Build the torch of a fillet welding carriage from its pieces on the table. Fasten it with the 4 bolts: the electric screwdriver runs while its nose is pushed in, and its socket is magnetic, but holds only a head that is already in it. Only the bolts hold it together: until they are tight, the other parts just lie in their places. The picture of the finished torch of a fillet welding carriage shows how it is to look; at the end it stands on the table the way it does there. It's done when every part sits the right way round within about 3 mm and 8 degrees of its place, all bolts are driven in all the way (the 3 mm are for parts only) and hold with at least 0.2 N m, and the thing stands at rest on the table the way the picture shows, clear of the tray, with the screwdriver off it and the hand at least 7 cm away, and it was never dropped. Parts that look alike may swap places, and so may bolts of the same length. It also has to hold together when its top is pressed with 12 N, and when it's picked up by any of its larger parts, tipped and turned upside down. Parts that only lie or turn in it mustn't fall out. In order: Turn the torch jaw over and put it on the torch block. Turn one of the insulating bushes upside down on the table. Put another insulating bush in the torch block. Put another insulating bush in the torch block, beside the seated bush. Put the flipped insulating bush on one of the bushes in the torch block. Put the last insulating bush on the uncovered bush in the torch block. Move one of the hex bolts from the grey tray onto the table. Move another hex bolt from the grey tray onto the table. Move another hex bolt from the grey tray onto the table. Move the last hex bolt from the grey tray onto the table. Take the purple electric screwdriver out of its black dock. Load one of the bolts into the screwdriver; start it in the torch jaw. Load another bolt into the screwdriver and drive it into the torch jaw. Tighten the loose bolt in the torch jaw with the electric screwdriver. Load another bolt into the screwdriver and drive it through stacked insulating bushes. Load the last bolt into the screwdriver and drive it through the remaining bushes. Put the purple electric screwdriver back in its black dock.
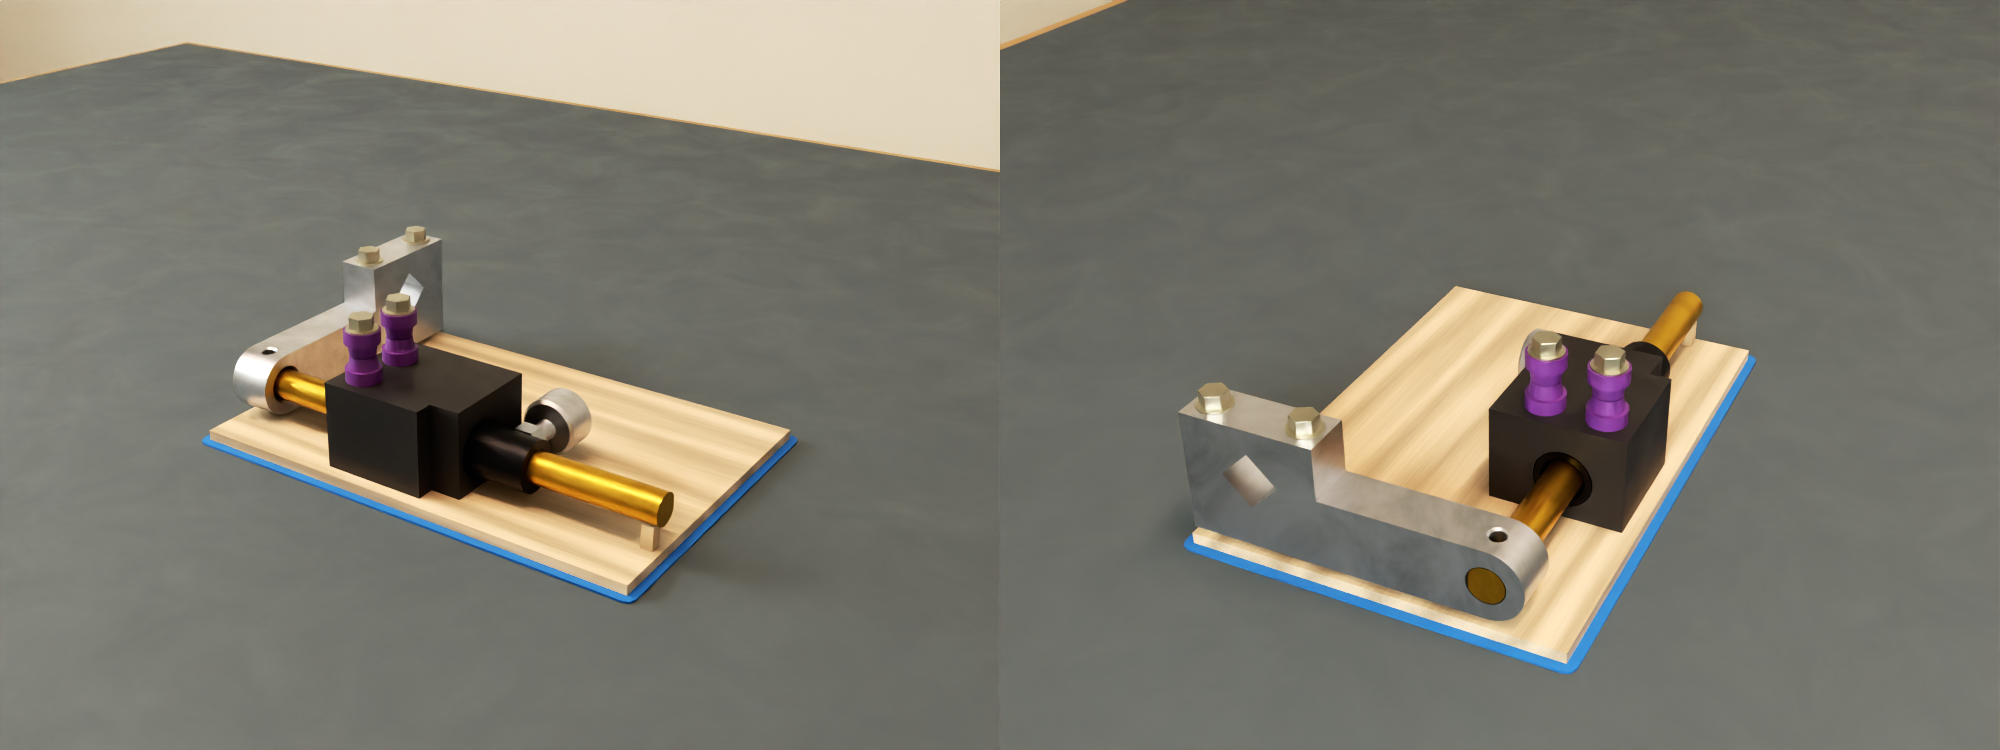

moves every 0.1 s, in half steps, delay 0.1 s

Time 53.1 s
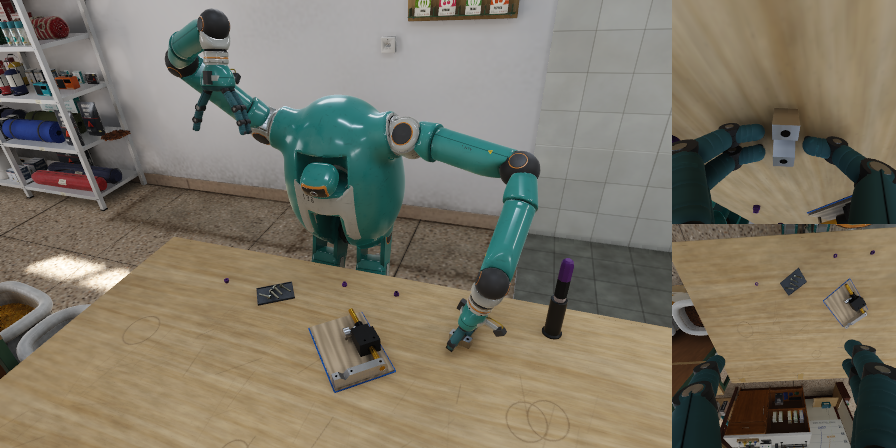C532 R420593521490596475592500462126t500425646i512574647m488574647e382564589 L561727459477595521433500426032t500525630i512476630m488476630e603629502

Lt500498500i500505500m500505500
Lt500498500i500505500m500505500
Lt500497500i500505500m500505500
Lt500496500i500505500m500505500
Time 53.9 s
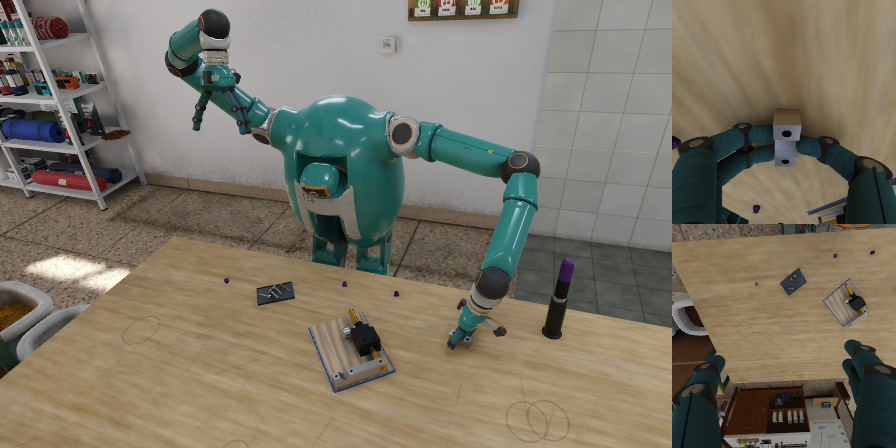C532 R420593521490596475592500462126t500425646i512574647m488574647e382564589 L561727459477595521433500426018t500520630i512485631m488485631e603629502

Lt500495496i500504497m500504497
hold
Lt500493497i500505498m500505498
Lt500494498
hold
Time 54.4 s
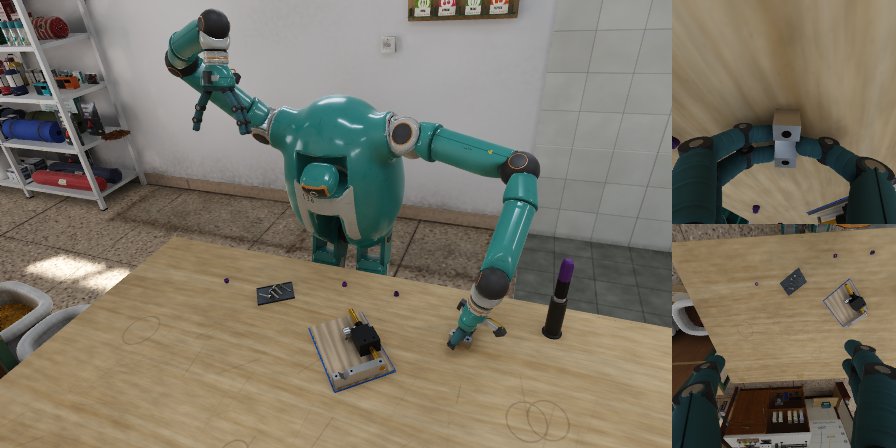C532 R420593521490596475592500462126t500425646i512574647m488574647e382564589 L561727458477595521433500426016t500519629i512485630m488486630e603629501

hold
hold
Li500505498
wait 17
Lm500506498
hold
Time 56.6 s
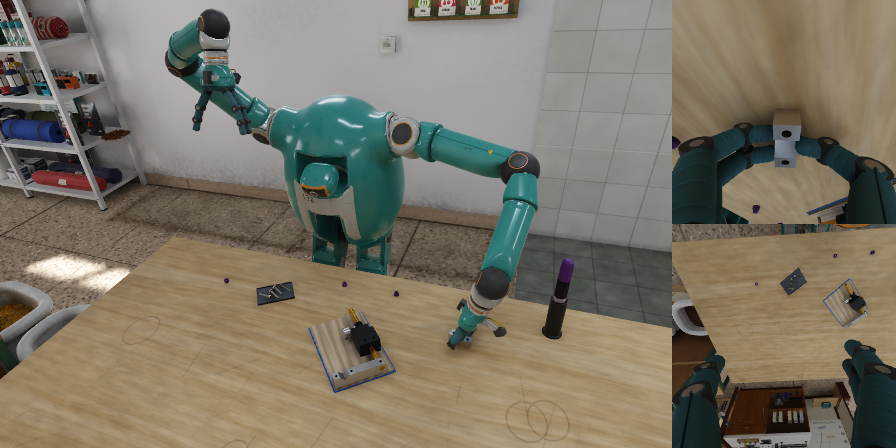C532 R420593521490596475592500462126t500425646i512574647m488574647e382564589 L561727458477595521433500426016t500519629i512485630m488486630e603629501

hold
hold
Lt500494498m500505497
hold
hold
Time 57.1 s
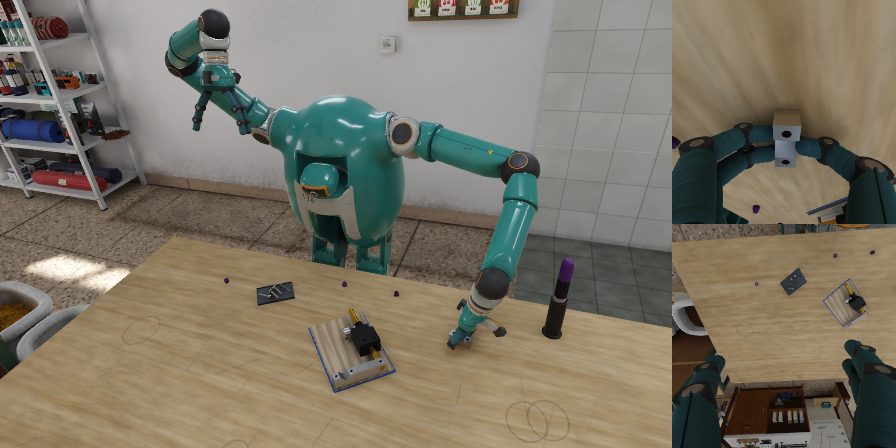C532 R420593521490596475592500462126t500425646i512574647m488574647e382564589 L561727458477595521433500426016t500519629i512485630m488486630e603629501

hold
hold
hold
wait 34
L500490500
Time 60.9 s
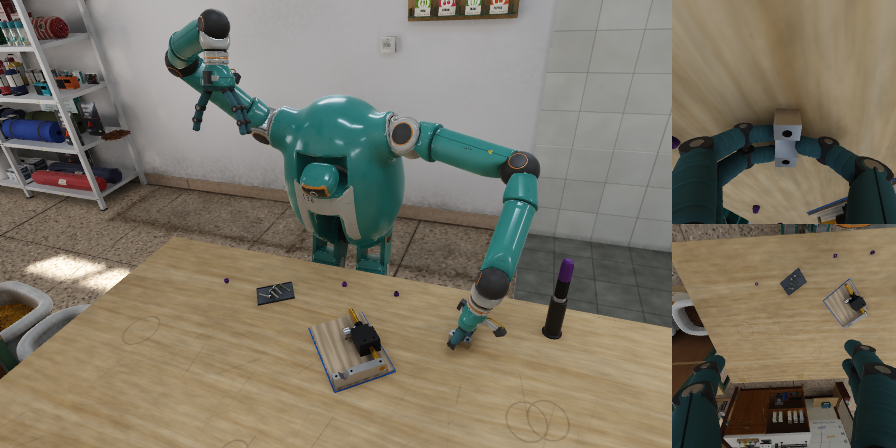C532 R420593521490596475592500462126t500425646i512574647m488574647e382564589 L561727458477595521433500426016t500519629i512485630m488486630e603629501

L500480500
L500474500499496498500
L500474500498488496500
L497482499495474493500
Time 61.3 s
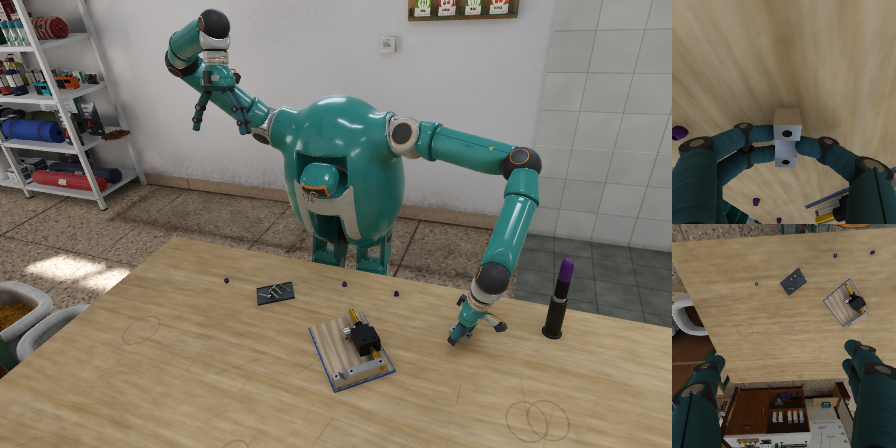C532 R420593521490596475592500462126t500425646i512574647m488574647e382564589 L561723458477595520435500424016t500519629i512485630m488486630e603627502

L496494500494460490500
L494498500494448485500
L491498499493442483500
L491498499495438483500
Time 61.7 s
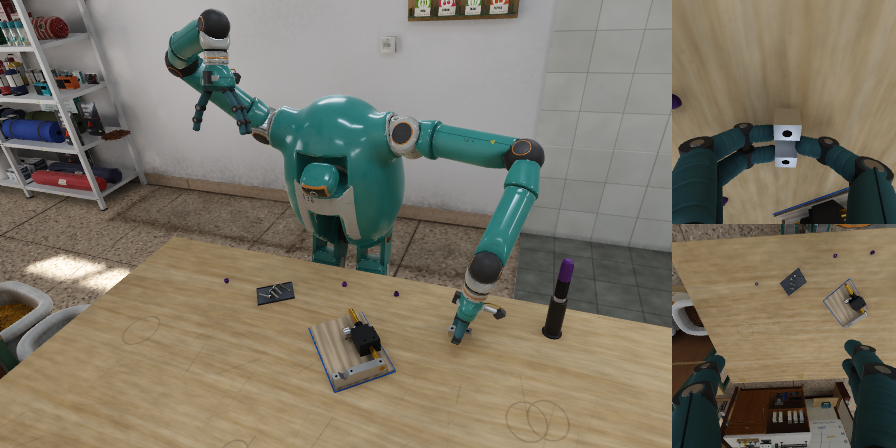C532 R420593521490596476592500462126t500425646i512574647m488574647e382564589 L560721458483598507468501405016t500519629i512485630m488486630e605622505

L491498499497438482500
L491496499499436481500
L490496498500436480500
L490496496504436479500
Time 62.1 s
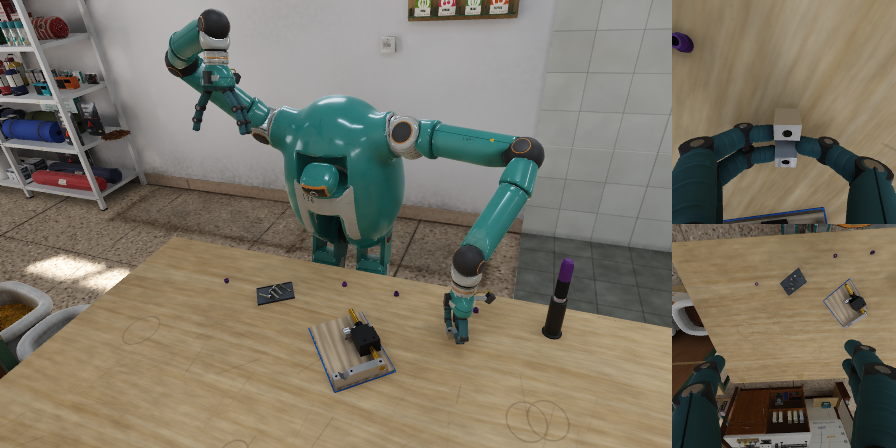C532 R420593521490596476592500462126t500425646i512574647m488574647e382564589 L558721458494600500510501400016t500519629i512485630m488486630e605621504

L490498498507436480500
L492498497508438482500
L494498496510438483500
L492498497514436486500e471514473
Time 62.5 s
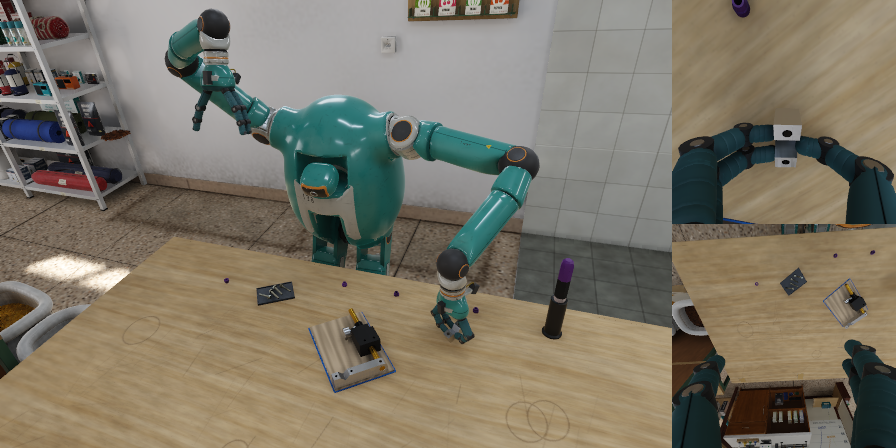C532 R420593520490596475592500462126t500425646i512574647m488574647e382564589 L557720457507600506554501416016t500519629i512485630m488486630e601625499

L491498495514436488500
L493498494516438487500
L494500496517438489500
L493498494518438492500
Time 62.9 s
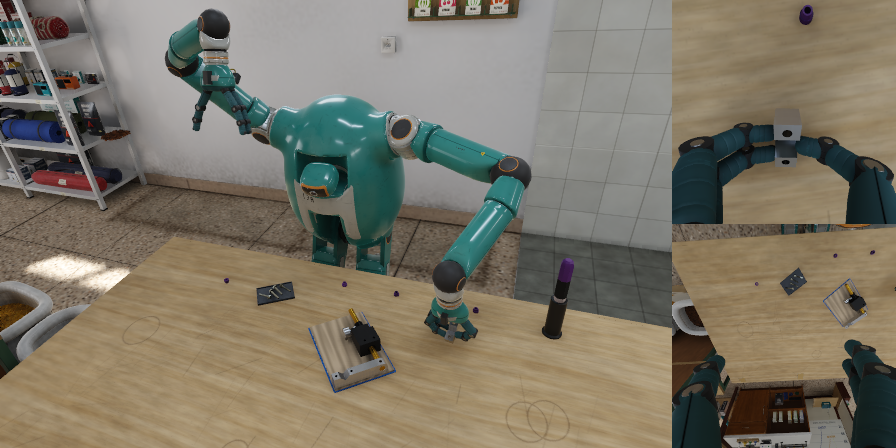C532 R420593520490596476592500462126t500425646i512574647m488574647e382564589 L555720457511597522587502451016t500519629i512485630m488486630e594629494

L494496496519438494500
L494498496520438496500
L496500495519438499500
L496500495518438501500
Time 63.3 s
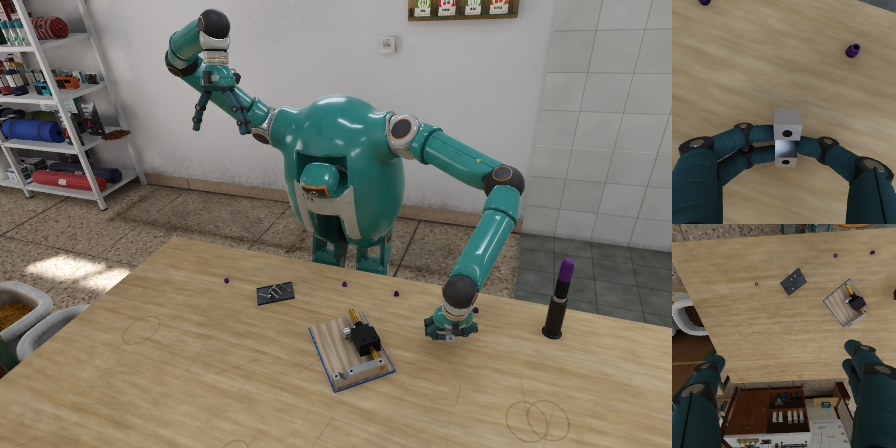C532 R420593521490596475592500462126t500425646i512574647m488574647e382564589 L554719456499592539600502497016t500519630i512485630m488486630e590633490

L497498497519438503500
L497498497518438508500
L497500497519438509500
L498500496517438510500
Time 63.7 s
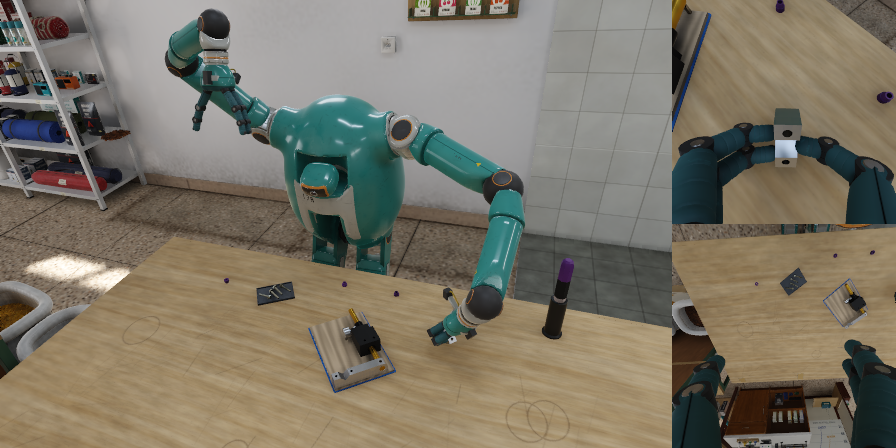C532 R420593520490596475592500462126t500425646i512574647m488574647e382564589 L552719455475585546590502544016t500519630i512485630m488486630e590636491

L499500498515438511500
L500498500512438514500
L496498502511438517500
L496498502510438518500
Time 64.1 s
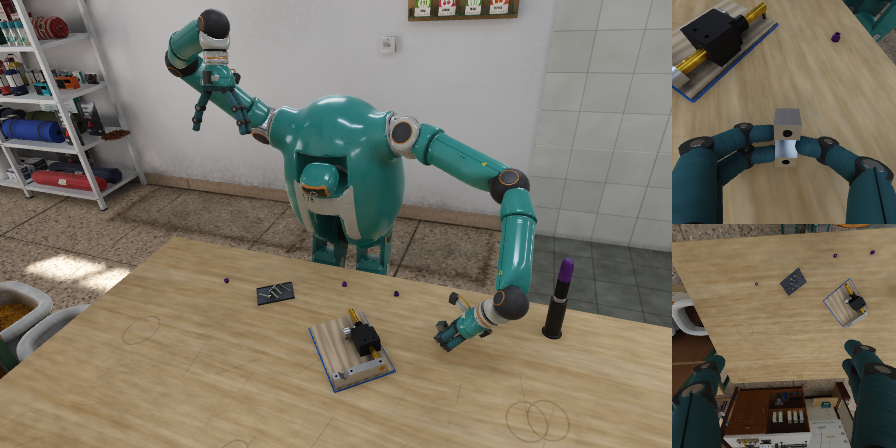C532 R420593521490596475593500462126t500425646i512574647m488574647e382564589 L551719455444575534554502584016t500519630i512485630m488486630e598638498

L496500502508438518500m500505498
L496500502506436519500
L495498504504438520500
L495498504500438520500
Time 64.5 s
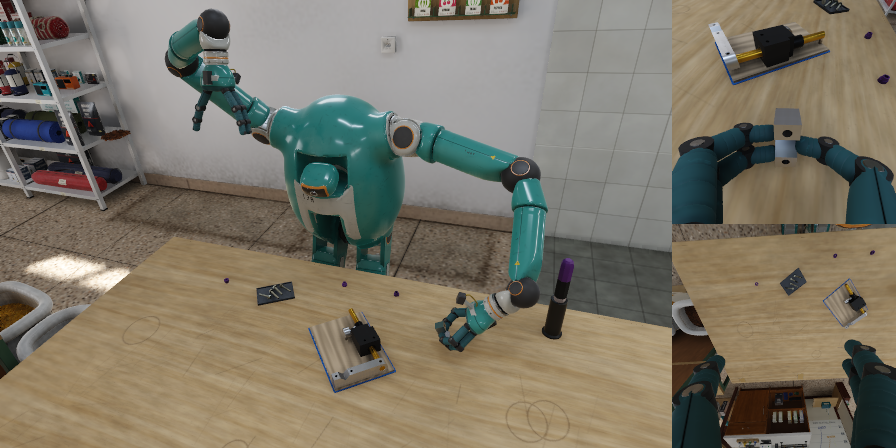C532 R420593520490596475593500462126t500425646i512574647m488574647e382564589 L550718454425566510514502599016t500519630i512486630m488486630e605636506

L493500503498436520500
L493500503496438521500
L493498503493438520500
L493500503490440517500e531530569
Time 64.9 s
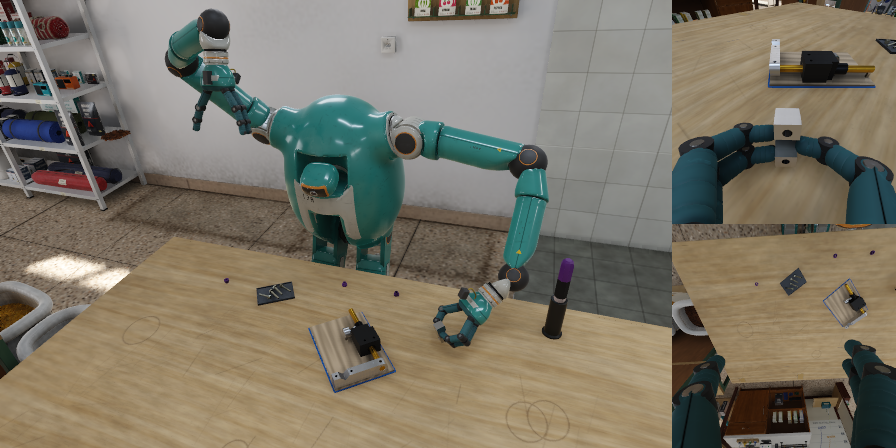C532 R420593520490596476592500462126t500425646i512574647m488574647e382564589 L548718454421554471467502594016t500519630i512486630m488486630e614633517

L489502505491444515500
L491500504491448515500
L494500502490452513500
L496498500489456509500
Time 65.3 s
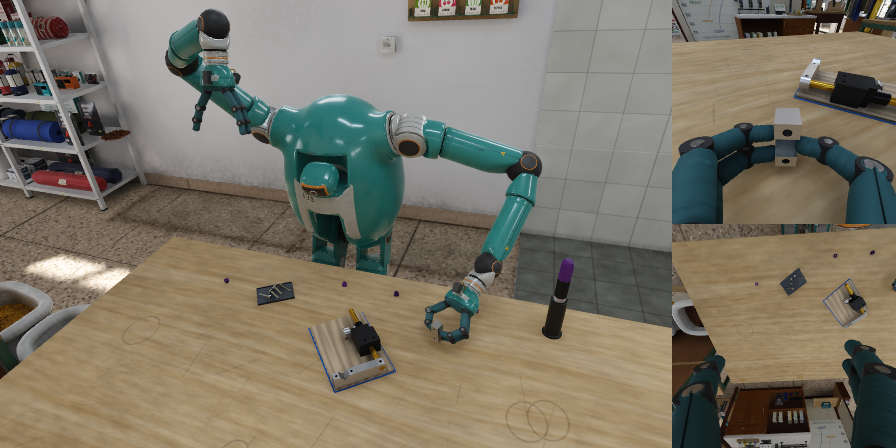C532 R420593520490596476592500462126t500425646i512574647m488574647e382564589 L546718454435543437432502573016t500519630i512486630m488486630e619645536

L496498500489458509500
L494498500488458507500i500505498e413638618
L494502500489462505500
L496510500492472506500
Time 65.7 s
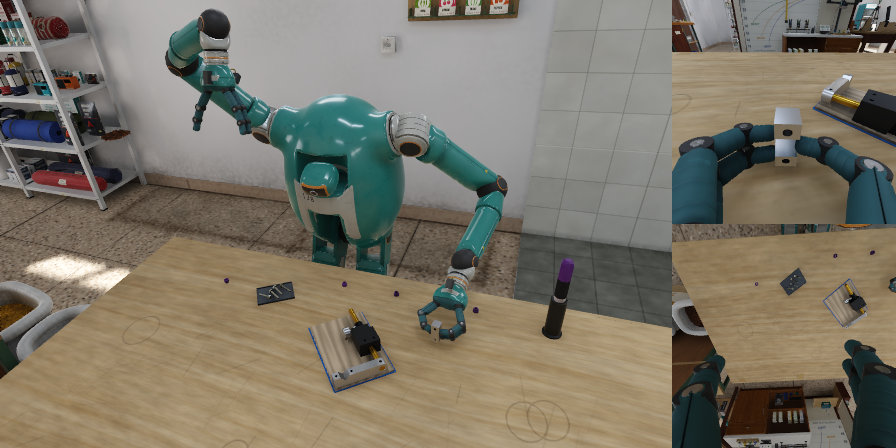C532 R420593521490596476592500462126t500425646i512574647m488574647e382564589 L546718454458533415411503545016t500519629i512486630m488486630e603681568

L496516500495484504500
L497518499498492501500
L497514499
L498508501
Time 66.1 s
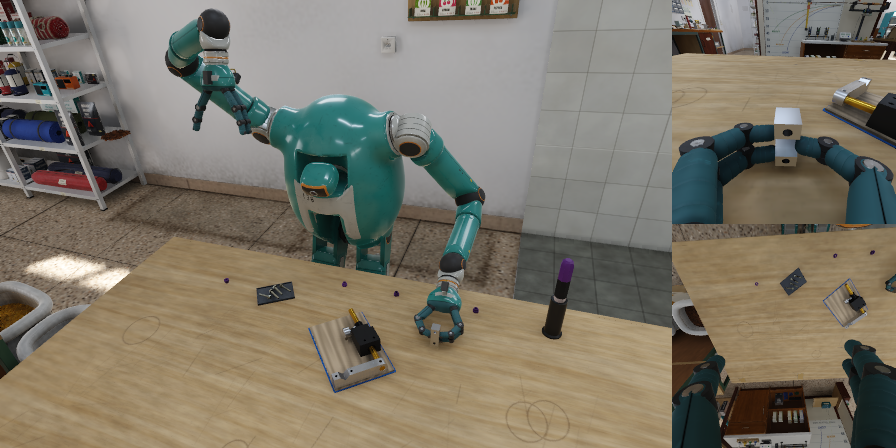C532 R420593521490596475592500462126t500425646i512574647m488574647e382564589 L546721453465530411407502538016t500519630i512486630m488486630e594688573

hold
hold
L500500500
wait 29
L500504500
hold
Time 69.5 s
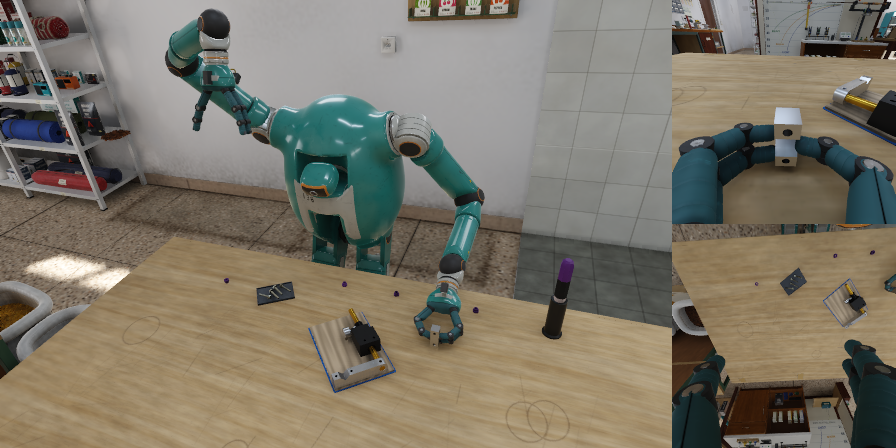C532 R420593521490596475592500462126t500425646i512574647m488574647e382564589 L545721454465530411407502538016t500519630i512486630m488486630e594688573

L500504500
L500504500501500502500
L500506500
L500506500
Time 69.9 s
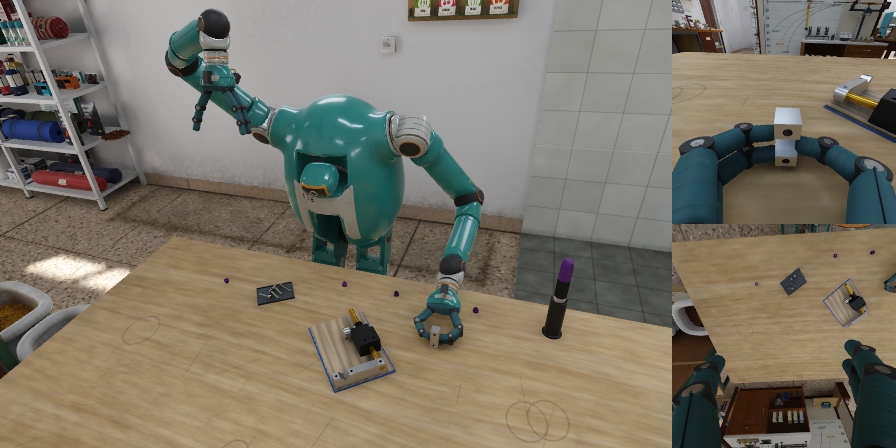C532 R420593521490596475592500462126t500425646i512574647m488574647e382564589 L545722454465530412407502538016t500519630i512486630m488486630e594688573

hold
L500504500
L500504500
L500500500
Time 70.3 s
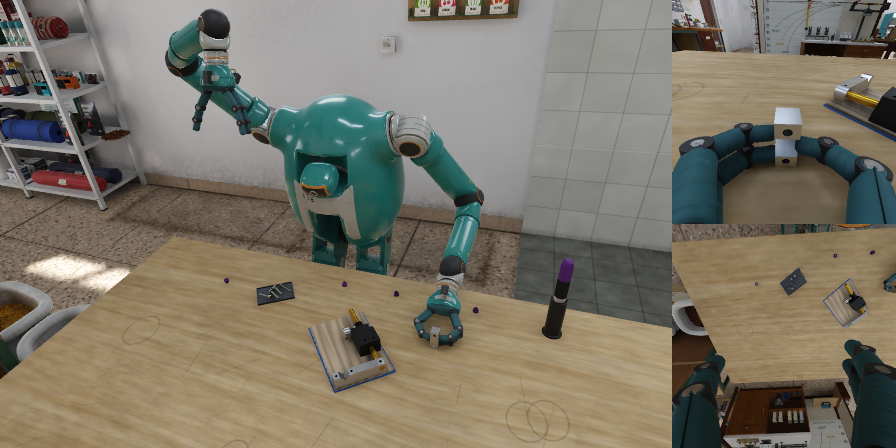C532 R420593521490596475592500462126t500425646i512574647m488574647e382564589 L545723454464530412407502538016t500519629i512486630m488486630e593689573

hold
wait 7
Lt500496498i500503498m500503498
Lt500499500i500501500m500501500
Lt500501500i500499500m500499500
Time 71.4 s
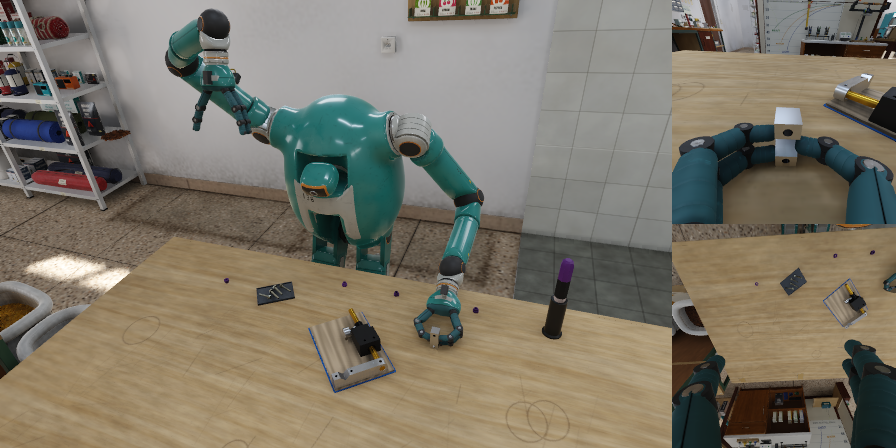C532 R420593521490596475592500462126t500425646i512574647m488574647e382564589 L545723454465530412407502538016t500519630i512486630m488486630e593689573

Lt500502500i500498500m500498500
Lt500504500i500496500m500496500
Lt500505500i500493500m500493500
L500500500t500512501i500487500m500486500
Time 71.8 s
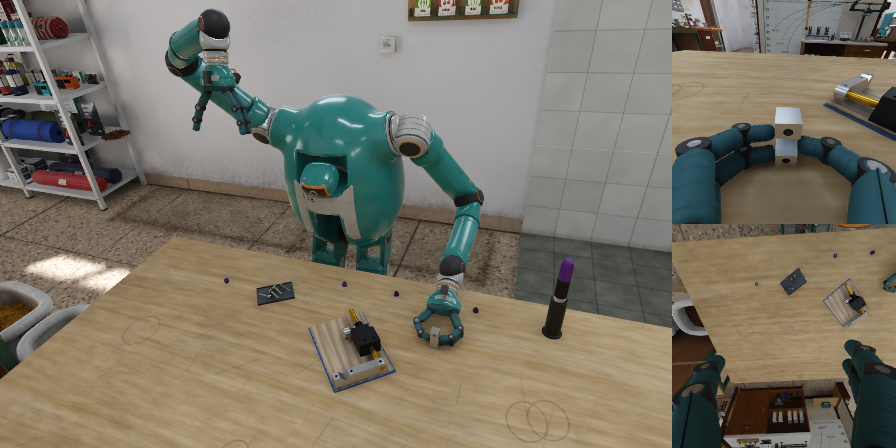C532 R420593521490596475592500462126t500425646i512574647m488574647e382564589 L545723454465531412407502538022t500522630i512483630m488483630e593689573

Lt500509500
Lt500506500i500492500
hold
hold
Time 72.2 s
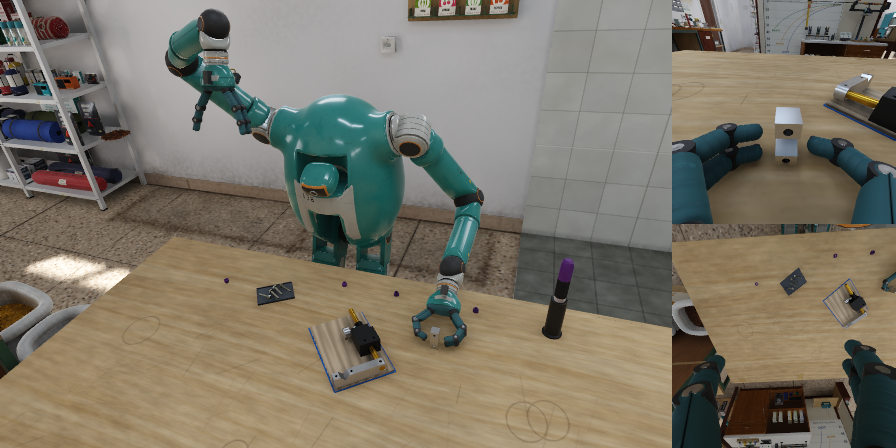C532 R420593521490596475592500462126t500425646i512574647m488574647e382564589 L545723454464530412407502538043t500532630i512471630m488471631e593689573

Lt500499499
hold
Lt500499500
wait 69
L500494500
L501486502
L501468502
